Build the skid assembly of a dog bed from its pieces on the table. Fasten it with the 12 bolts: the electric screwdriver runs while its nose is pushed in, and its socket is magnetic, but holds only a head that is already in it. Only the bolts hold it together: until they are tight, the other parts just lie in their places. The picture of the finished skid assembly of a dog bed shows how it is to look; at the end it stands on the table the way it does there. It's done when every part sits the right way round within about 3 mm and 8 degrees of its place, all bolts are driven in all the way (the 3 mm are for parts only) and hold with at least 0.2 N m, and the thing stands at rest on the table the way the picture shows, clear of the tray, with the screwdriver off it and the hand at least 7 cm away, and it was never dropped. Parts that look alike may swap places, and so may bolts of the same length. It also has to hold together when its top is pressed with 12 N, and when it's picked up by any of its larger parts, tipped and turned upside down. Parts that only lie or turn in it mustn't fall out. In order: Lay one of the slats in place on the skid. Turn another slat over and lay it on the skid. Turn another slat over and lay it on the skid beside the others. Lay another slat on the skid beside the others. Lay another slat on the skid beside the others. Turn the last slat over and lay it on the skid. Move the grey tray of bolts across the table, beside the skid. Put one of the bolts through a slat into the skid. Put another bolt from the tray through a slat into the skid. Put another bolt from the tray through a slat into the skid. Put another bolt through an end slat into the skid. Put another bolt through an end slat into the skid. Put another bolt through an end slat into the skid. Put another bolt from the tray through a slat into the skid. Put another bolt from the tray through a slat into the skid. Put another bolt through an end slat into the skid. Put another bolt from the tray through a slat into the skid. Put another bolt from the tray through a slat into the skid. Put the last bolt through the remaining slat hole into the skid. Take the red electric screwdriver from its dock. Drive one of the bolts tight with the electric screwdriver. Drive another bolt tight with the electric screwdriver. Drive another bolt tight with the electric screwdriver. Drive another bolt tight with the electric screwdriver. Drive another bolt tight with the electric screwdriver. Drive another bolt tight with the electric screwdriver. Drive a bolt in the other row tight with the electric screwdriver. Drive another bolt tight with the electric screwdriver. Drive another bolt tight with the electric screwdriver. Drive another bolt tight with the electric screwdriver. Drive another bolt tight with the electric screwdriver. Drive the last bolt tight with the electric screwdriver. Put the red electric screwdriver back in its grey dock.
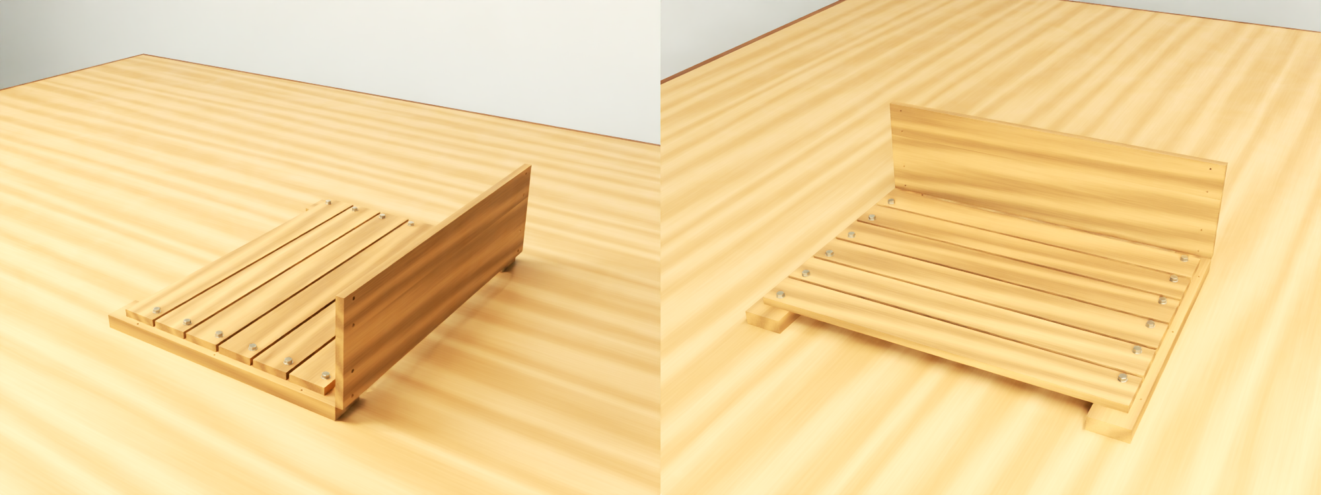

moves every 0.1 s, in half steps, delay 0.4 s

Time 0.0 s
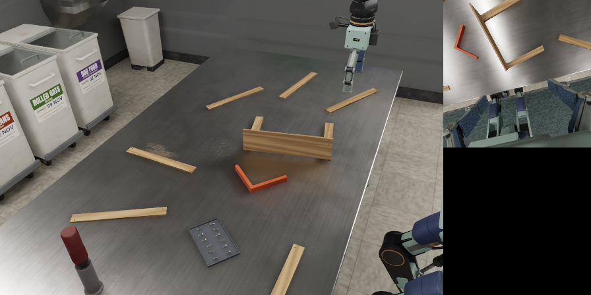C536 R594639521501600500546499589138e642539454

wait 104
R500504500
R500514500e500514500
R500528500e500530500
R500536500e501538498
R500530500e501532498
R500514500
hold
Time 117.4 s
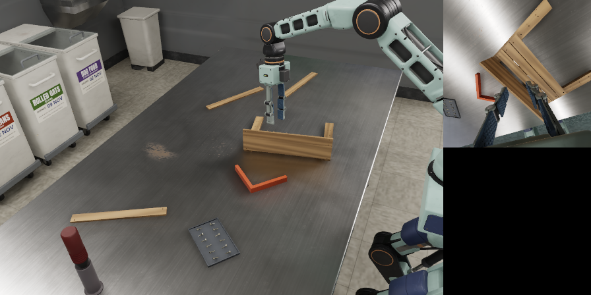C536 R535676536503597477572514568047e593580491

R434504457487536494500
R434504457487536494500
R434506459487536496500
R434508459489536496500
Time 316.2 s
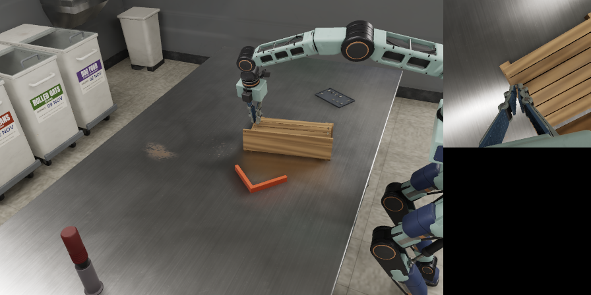C536 R522699569511597521586501449006e595609525

hold
hold
hold
hold
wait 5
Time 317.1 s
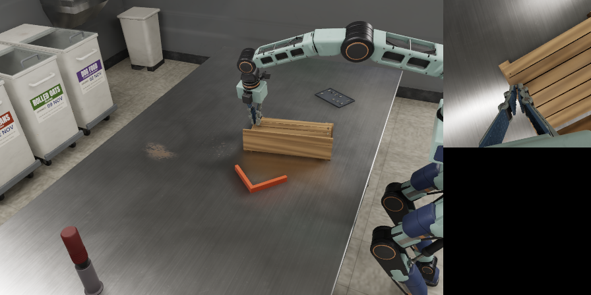C536 R522700569510597520586501449006e595609525

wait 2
R500502500
R500504500499500502500
R500506500499500504500
R500504500
R500506500499500502500
R500504500497500501500
R500502500496500499500
R500502500497500497500
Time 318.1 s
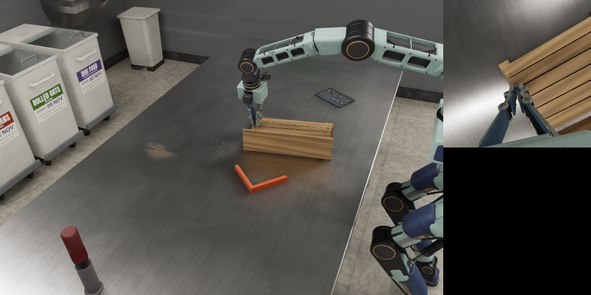C536 R522701569509598520586503449006e595608525

R500504500498500493500
R502502501504500493500
R502502501508500496500
R502502501508500501500
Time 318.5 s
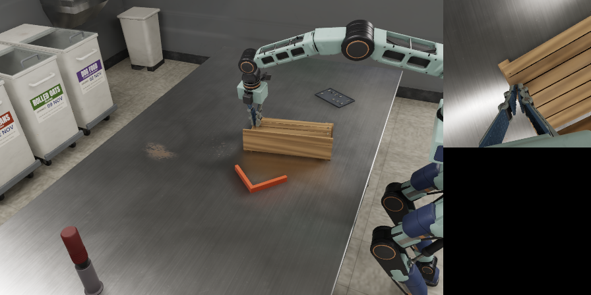C536 R522702569509598518586501449006e595609525

R501502503507500504500
R501502503504500508500
R499502502501500509500
R499502502496500507500
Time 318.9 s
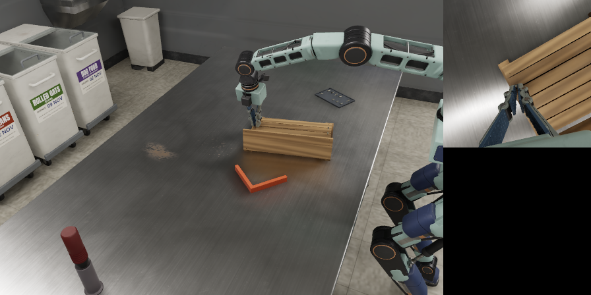C536 R522702569512597521586500450006e594613525

R499504502492500504500
R500504500492500499500
R498502499495500496500
R498502499499500496500
